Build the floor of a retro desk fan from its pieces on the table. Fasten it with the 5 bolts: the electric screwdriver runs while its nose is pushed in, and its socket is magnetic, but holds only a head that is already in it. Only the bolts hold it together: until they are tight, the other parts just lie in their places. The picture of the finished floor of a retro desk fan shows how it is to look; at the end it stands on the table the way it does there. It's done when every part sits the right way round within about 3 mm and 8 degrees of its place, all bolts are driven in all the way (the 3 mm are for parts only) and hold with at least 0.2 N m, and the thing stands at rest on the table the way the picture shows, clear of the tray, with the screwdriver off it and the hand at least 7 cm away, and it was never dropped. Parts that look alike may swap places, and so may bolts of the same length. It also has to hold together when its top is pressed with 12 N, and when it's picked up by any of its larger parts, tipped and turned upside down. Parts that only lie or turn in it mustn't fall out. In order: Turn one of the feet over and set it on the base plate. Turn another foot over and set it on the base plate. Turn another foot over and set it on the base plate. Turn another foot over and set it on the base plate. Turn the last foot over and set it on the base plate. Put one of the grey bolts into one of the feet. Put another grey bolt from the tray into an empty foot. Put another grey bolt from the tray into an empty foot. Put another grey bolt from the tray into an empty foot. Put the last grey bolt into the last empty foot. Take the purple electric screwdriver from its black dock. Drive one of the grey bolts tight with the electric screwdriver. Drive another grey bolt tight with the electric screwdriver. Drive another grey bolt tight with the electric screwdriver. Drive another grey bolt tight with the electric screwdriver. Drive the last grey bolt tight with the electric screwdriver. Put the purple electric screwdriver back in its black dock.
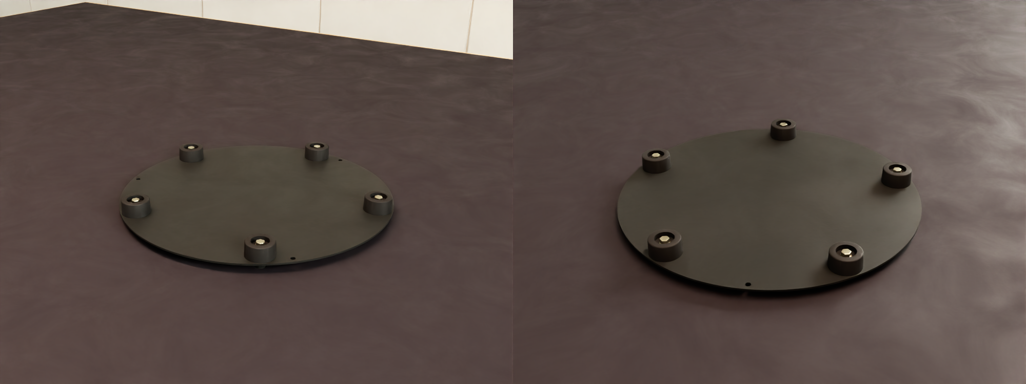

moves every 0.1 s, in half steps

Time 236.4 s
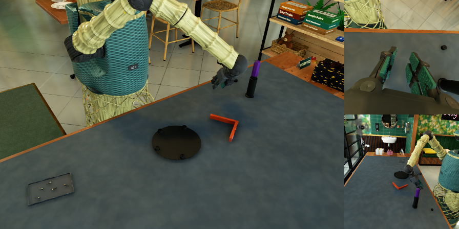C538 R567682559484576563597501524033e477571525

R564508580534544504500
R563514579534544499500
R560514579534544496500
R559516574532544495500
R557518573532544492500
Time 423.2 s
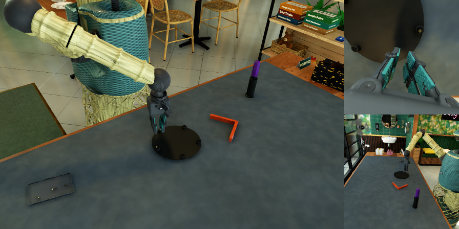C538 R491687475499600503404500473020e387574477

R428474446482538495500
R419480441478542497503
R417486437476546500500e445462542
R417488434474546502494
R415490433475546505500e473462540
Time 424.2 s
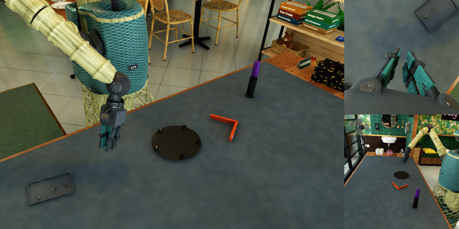C538 R445681440478591466418501557018e368556496

R420504433480548518500e550484508
R418504435481548521500e556492499
R420506436483548522500
R424508437484548523500e568508481
R426512438486548524500
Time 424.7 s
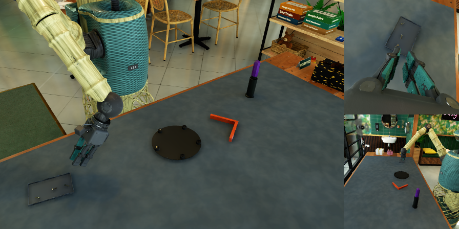C538 R423683422447579471451500587018e382555494

R426514438488548525500e567530466
R426516438489546527500
R427520436492546526500e558554450
R432522437495546525500
R434526441498544525500e549576442
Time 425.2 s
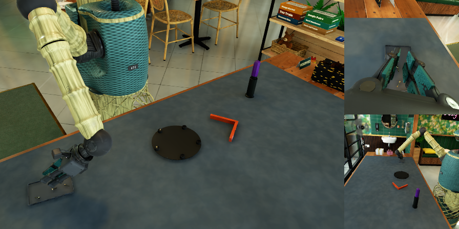C538 R403688405422563495494500600018e397568482

R443526449499536523500
R456524458500528517500
R470518473499518512500
R483512486500508507500e505528482
R493504496
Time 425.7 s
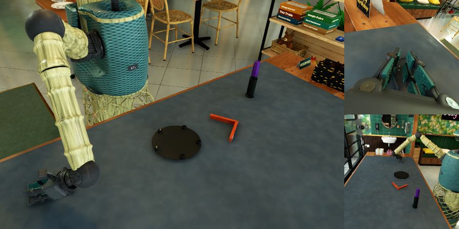C538 R393694397416553512514500599018e403583472

hold
R502498501500500500500
hold
hold
hold
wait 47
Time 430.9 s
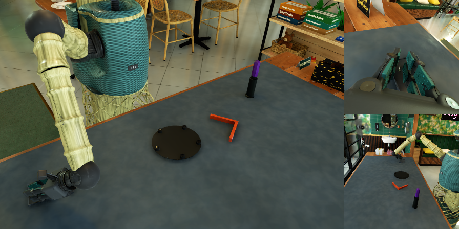C538 R393694397416553512514500599018e403583472

R501500503500500500492
R502504504
R501506506
R501510506
R501512503
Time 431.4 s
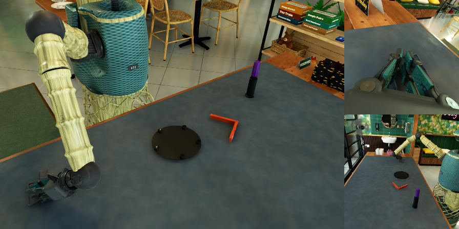C538 R393696398416553512514500599010e403584471

R502510501
R500506500
hold
hold
R500502500500498500497
hold
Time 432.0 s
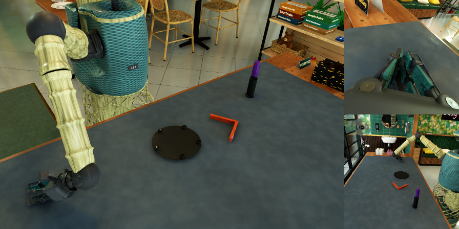C538 R393697398416553511513500599007e404584471

hold
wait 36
R502498501
R503492502
R513484506498494496500
R525476512498486492500
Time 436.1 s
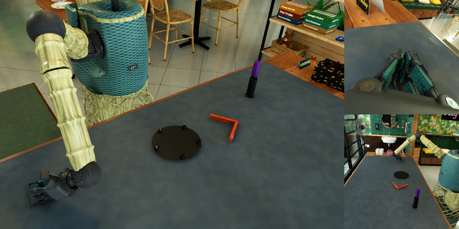C538 R395696398416554509511500599006e404582472

R543470522500478486500e479450531
R559468530499470480500
R570470535501462477500e465436544
R581474538504458473500
R583478537506458473500e455452537
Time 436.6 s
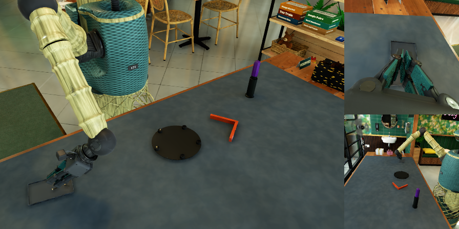C538 R411688406429569486480500598006e397566483

R586480534508456474500
R586484534511456473500e447476525
R586486534512456475500
R584490533514456476500e445498506
R586492530517456478500
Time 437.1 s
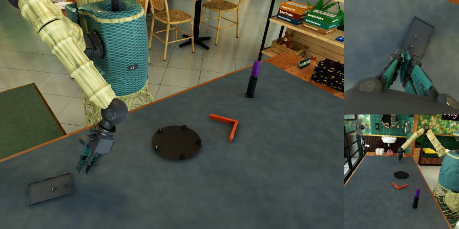C538 R435683416457585469442500581006e384560489

R588494531520456477500
R591496530522454479500e456526482
R590498527522454481500
R588500523523456484500e475542466
R590502525525456485500
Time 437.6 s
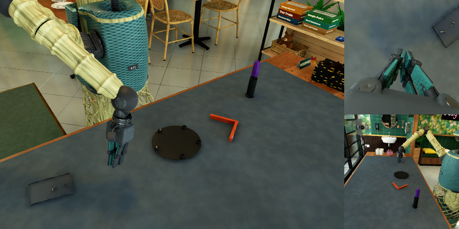C538 R460682424485596475413500549006e375567484

R593504527526456486500
R595508528527456489500
R596512529527456492500e533556455
R595516528528456495500
R596520526528456497500
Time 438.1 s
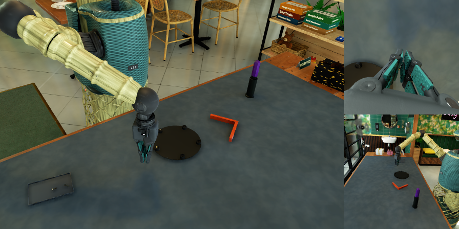C538 R486684431499600496400500509006e383579474

R597520527527458499500
R597520527526458501500e586562466
R593524527525460502500
R587528528524462504500
R574526526518468505500
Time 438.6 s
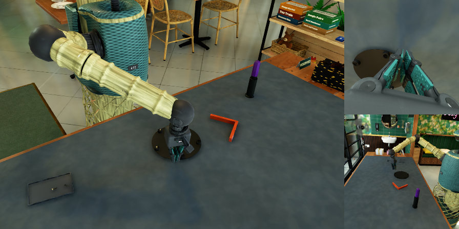C538 R512690439494598520405500470006e408595466

R554524520514478505500
R531518511509486501500
R515514506504492501500
R506508502
hold
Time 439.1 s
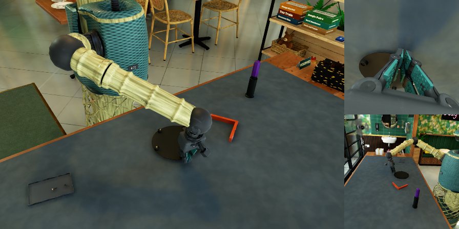C538 R520694442488596526409500458006e420601465

hold
hold
hold
hold
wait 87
R501502503
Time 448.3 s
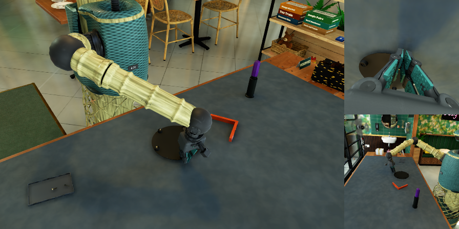C538 R520695442488596526409500458006e419601465

R501504503
R502506501
R502504501
R499504502
R499502502
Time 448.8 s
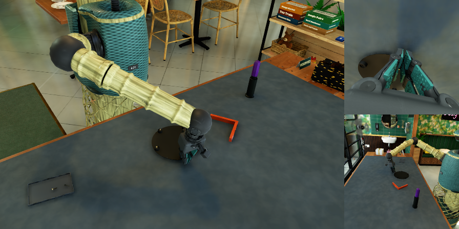C538 R520696442488596526409500458006e420602465

R500502500
R501502498
hold
R502500501
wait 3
R500502500
hold
R500504500
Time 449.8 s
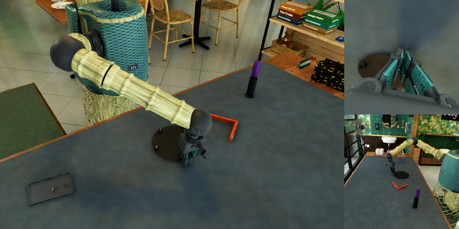C538 R520696442488596526409500458006e420602465

hold
R500500500
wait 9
R502500501
hold
hold
R502502501
hold
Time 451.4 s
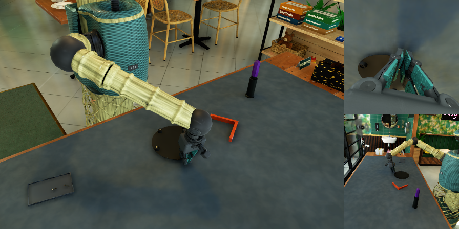C538 R520696442488596526409500458006e420602465

R499500502
hold
R498502499
hold
R501502498
hold
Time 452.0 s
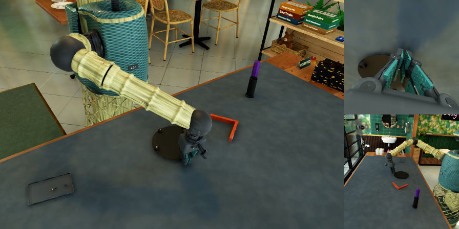C538 R520697442488596526409500458006e420602465

hold
hold
R499500502
hold
hold
R502500501
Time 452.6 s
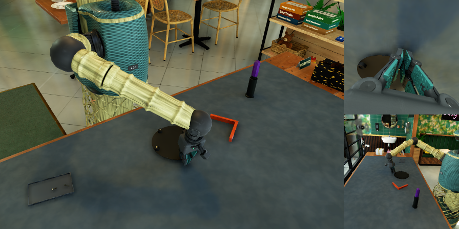C538 R520697442488596526409500458006e420602465

hold
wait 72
R499500502
hold
hold
R501498503
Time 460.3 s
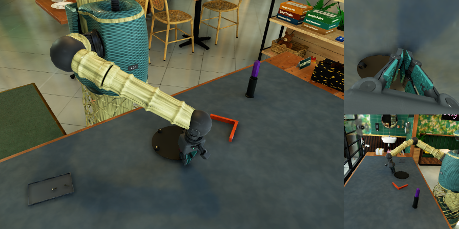C538 R520697442488596526409500458006e420602465

hold
hold
hold
hold
hold
hold
hold
hold
hold
hold
hold
hold
hold
hold
hold
hold
hold
hold
hold
hold
hold
hold
hold
hold
hold
hold
hold
hold
hold
hold
hold
hold
hold
hold
hold
hold
R500500500
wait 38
R503498499
hold
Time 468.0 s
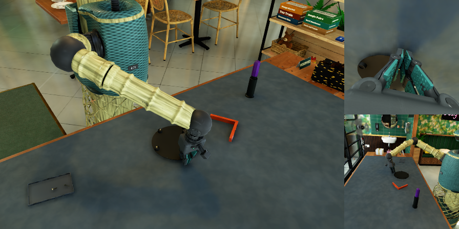C538 R520697442488596526409500458006e420602465

R500500500
hold
R500500500
hold
hold
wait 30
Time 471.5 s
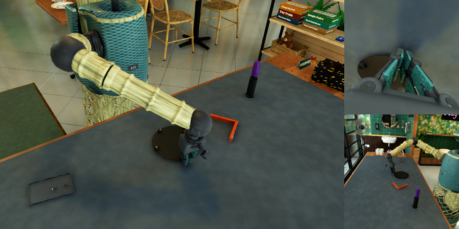C538 R520697442488596526409500458006e420602465

R500498500500500500506
hold
hold
hold
R502498501500500500508
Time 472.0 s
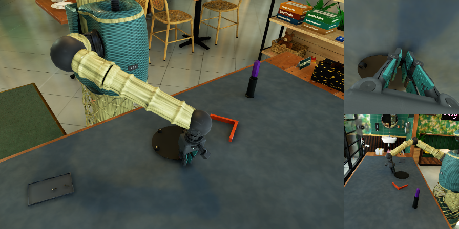C538 R520697442488596526409500458013e420602465

R502492501
R503486502
R503484502
R503486502
hold
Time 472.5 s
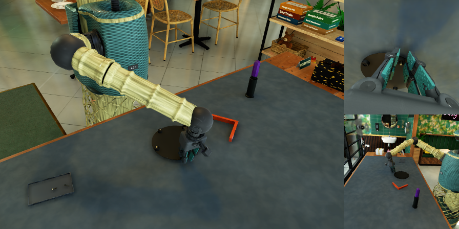C538 R521694442488596526409500458020e420600466

hold
hold
hold
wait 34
R497500501498508499500
R496498499494520498500
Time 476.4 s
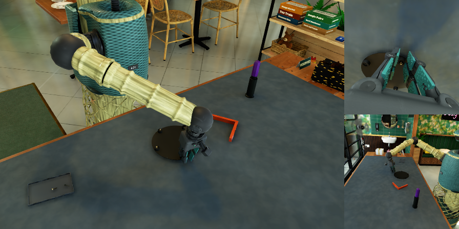C538 R521694442489596526408500460020e420600466

R493496500491536496500
R493496503488548497500
R491498503487554498500
R491498503486556500500e477458516
R491496503486554500500
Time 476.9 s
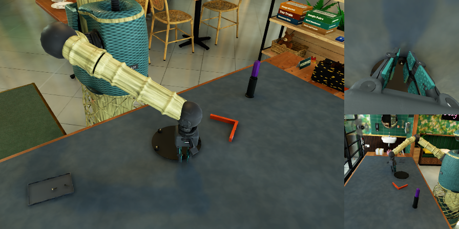C538 R519694443500599517400500504020e413591469

R491496503484554502500
R492496504485556504500
R491494506487554505500
R491496506488546507500
R494498505491536506500
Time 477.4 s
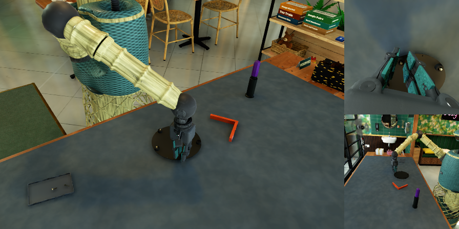C538 R516693444502600503415500552020e416577478

R498500503495520504500
R499504502
R500510500
R500512500500500500500e499510494
R500510500
